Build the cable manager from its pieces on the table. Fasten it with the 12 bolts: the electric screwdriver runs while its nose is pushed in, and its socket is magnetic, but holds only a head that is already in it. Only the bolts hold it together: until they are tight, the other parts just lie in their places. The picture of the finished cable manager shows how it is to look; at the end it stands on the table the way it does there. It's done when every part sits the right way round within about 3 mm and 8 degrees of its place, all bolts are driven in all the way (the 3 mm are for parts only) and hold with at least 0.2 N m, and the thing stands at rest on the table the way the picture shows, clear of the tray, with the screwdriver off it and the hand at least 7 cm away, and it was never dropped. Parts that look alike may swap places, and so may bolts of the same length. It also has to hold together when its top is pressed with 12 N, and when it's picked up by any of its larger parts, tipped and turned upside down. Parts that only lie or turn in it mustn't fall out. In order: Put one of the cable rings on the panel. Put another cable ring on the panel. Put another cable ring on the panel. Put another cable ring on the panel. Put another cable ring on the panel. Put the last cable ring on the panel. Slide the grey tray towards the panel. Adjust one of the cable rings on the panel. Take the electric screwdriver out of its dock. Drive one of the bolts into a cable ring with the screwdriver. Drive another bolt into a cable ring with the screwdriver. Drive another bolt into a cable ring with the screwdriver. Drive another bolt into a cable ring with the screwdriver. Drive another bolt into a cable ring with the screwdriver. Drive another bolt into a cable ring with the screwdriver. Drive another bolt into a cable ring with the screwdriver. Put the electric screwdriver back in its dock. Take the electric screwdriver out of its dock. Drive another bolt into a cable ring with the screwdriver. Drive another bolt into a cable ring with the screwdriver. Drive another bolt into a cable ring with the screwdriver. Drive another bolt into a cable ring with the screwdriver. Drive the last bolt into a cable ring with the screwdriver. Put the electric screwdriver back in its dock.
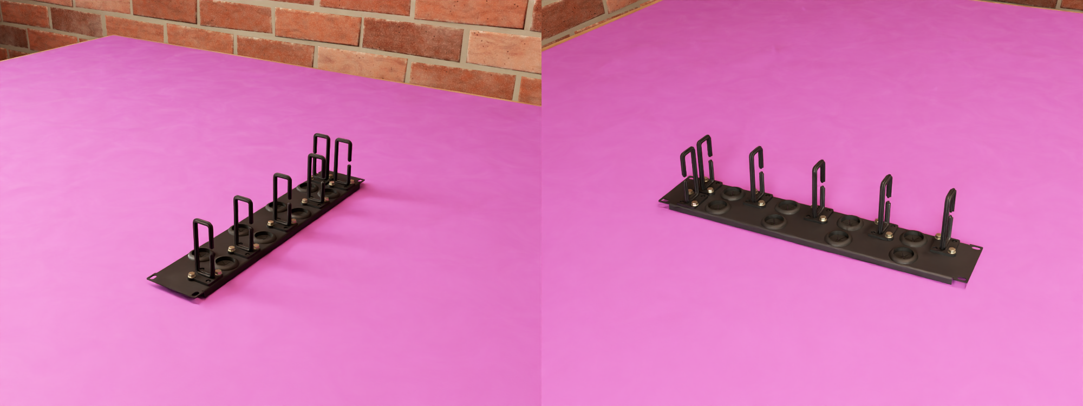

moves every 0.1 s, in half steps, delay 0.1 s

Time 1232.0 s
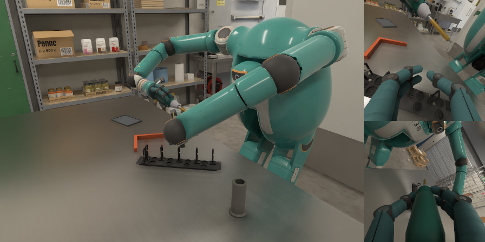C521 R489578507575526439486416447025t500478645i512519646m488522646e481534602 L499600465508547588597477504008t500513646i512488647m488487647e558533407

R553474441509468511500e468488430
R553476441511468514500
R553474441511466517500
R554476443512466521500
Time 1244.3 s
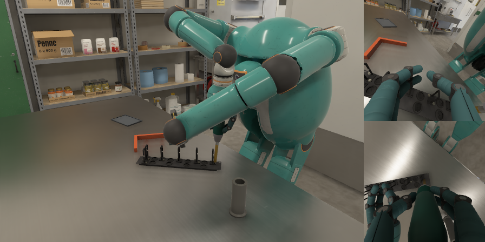C521 R529586456495600505595506468025t500478645i512519646m488522646e495501512 L499600465508547588597477504008t500513646i512488647m488487647e558533407

hold
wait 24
Rt500526489
Ri500482492
hold
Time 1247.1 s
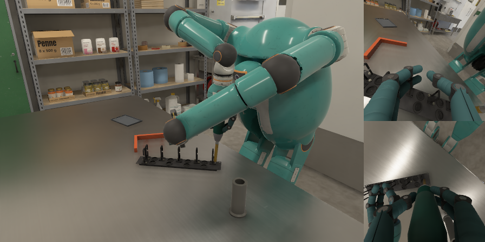C521 R529585456495600505595506468025t500478645i512519646m488522646e495501512 L499600465508547588597477504008t500513646i512488647m488487647e558533407

hold
Ri500482493
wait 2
R500498503
R498500501
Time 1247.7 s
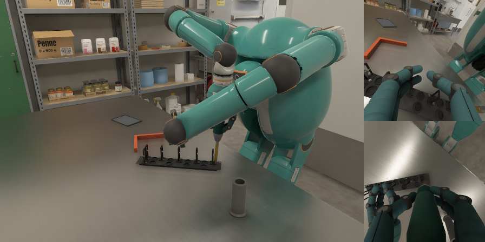C521 R529585456495600505595506468025t500478645i512519646m488522646e495501512 L499600465508547588597477504008t500513646i512488647m488487647e558533407

hold
R502500499
R503502500
R501502502
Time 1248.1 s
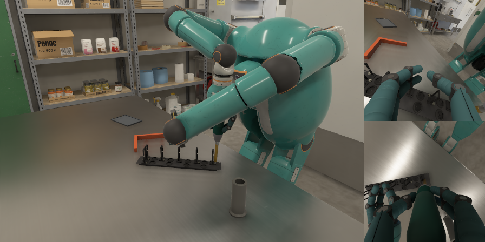C521 R529586456495600505595506468025t500478645i512519646m488522646e495501512 L499600465508547588597477504008t500513646i512488647m488487647e558533407

R501502502
R500504500
hold
R498504501
hold
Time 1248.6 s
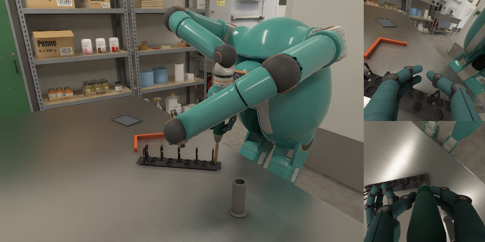C521 R530586456495600505595506468025t500478645i512519646m488522646e495501512 L499600465508547588597477504008t500513646i512488647m488487647e558533407

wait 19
R500500500
R500496500
R500494500
R501492502
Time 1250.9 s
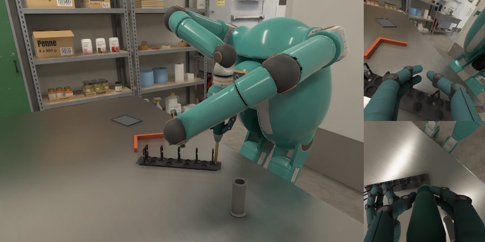C521 R529586456495600505595506468025t500478645i512519646m488522646e495501512 L499600465508547588597477504008t500513646i512488647m488487647e558533407

hold
hold
hold
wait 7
Ri500483493
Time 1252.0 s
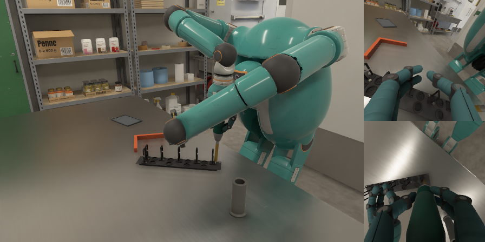C521 R530585456495600505595506468025t500478645i512519646m488522646e495500512 L499600465508547588597477504008t500513646i512488647m488487647e558533407

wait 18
R499498498
hold
R497498500
hold
R497500500
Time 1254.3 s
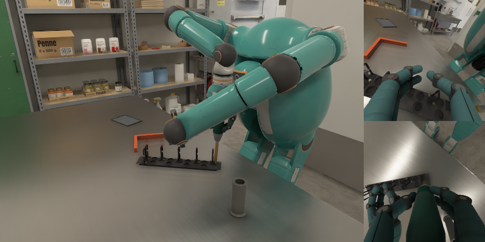C521 R529585456495600505595506468025t500478645i512519646m488522646e495501512 L499600465508547588597477504008t500513646i512488647m488487647e558533407

hold
R500500500
hold
R500502500
R500502500
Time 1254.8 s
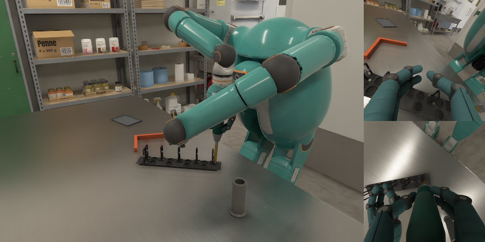C521 R529586456495600505595506468025t500478645i512519646m488522646e495501512 L499600465508547588597477504008t500513646i512488647m488487647e558533407

R498502501
hold
R498500501
hold
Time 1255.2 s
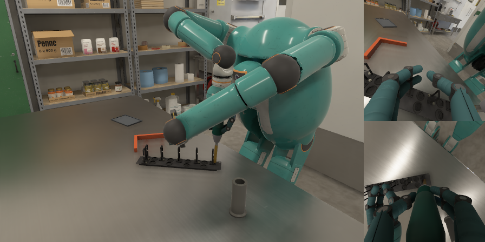C521 R529587456495600505595506468025t500478645i512519646m488522646e494501512 L499600465508547588597477504008t500513646i512488647m488487647e558533407

Rt500527488
hold
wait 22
R501500502
R500500503497500500500
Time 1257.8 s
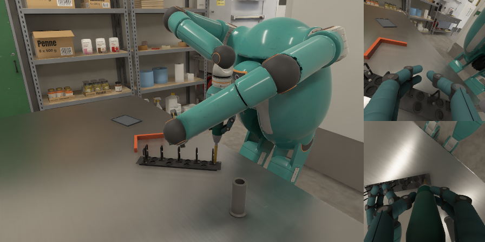C521 R529587456496600505595506468025t500478645i512519646m488522646e494501512 L499600465508547588597477504008t500513646i512488647m488487647e558533407

R498502504
R497500505497500497500 L500500503
R498502504
R498502504497500500500
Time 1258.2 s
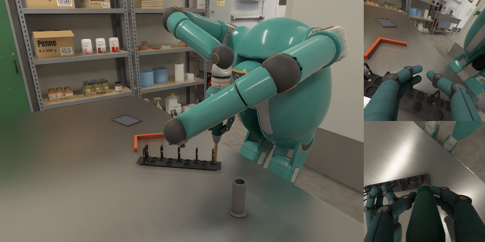C521 R528587457497600503595504468025t500478645i512519646m488522646e493502514 L499600466508547588597477504008t500513646i512488647m488487647e558533407

R500504503
R498506501
Ri500483494
R499508498 L500502500
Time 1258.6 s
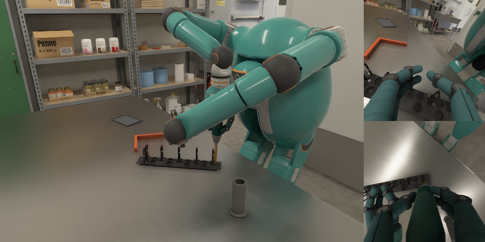C521 R528588457497600502595504468025t500478645i512519646m488522646e492502514 L499600466508547588597477504008t500513646i512488647m488487647e558533407

R500510500 L500504500
R500510500 L500508500
L500514500
R498508501 L500516500
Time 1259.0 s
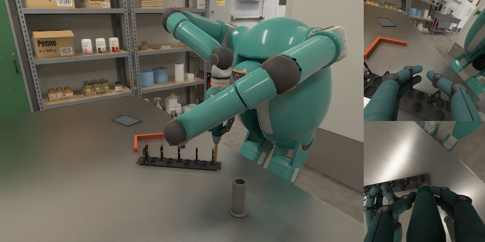C521 R528588457497600502595504468025t500478645i512519646m488522646e493502514 L499602466508547588597477504008t500513646i512488647m488487647e558534408

R498508501 L500514500
L500512500
L500510500
R500508500 L499508498
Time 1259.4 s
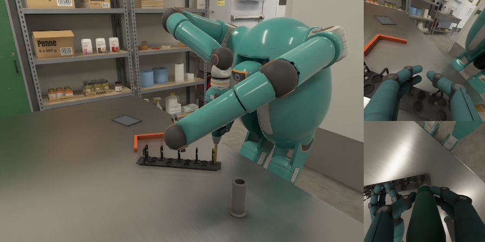C521 R528589457497600502595504468025t500478645i512519646m488522646e492502514 L500604466508547588597477504008t500513646i512488647m488488646e557536408

L499508498
R497510500
L500508497
hold
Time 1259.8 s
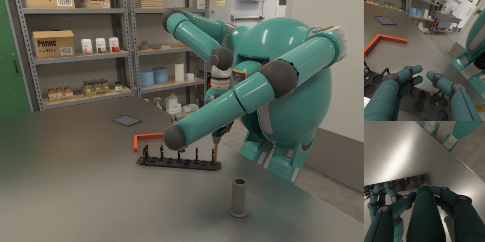C521 R528589457497600502595504468025t500478645i512519646m488522646e493502514 L499604466507547588597478504007t500513646i512488647m488490646e557537409

Lm500496502
hold
Lm500495502
Lm500494502
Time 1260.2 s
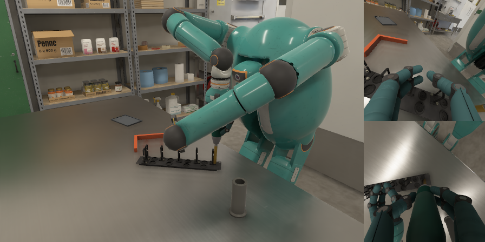C521 R528589457497600502595504468025t500478645i512519646m488522646e492502514 L499604466507547588597478504007t500513646i512488647m488491646e557537409

hold
Lm500493503
hold
R498508501 Lm500492503
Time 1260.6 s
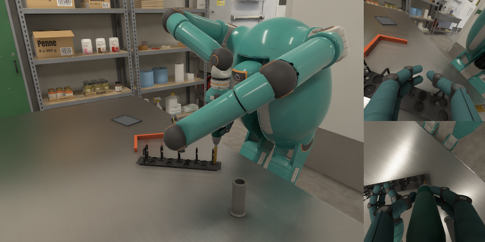C521 R528589457497600502595504468025t500478645i512519646m488522646e492503514 L499604466507547588597478504007t500513646i512488647m488490646e557537409

R498510501
hold
Lm500491503
R500510503
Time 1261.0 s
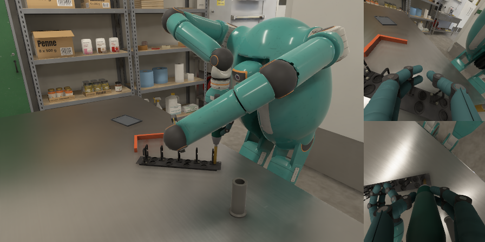C521 R528589457497600502595504468025t500478645i512519646m488522646e492503514 L499604466507547588597478504007t500513646i512488647m488490646e557537409

hold
R498508501 Lm500490503
R497508500
hold
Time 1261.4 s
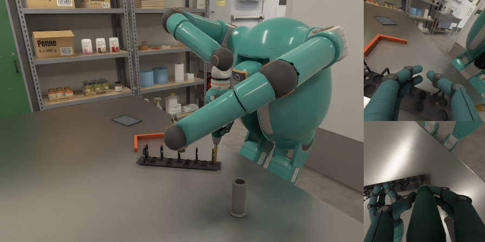C521 R528589457497600502595504468025t500478645i512519646m488522646e492503514 L499604466507547588597478504007t500513646i512488647m488490646e557537409

R498510501 Lm500489503
R497510500
R497510500 Lm500489502
hold
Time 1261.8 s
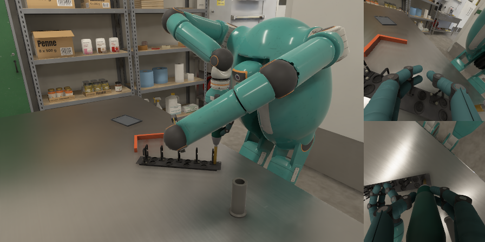C521 R528589457497600501595504468025t500478645i512519646m488522646e492503514 L499604466508547588597478504007t500513646i512488647m488489647e557537409

R497512500 Lm500489503
hold
Lm500488503
R498510501
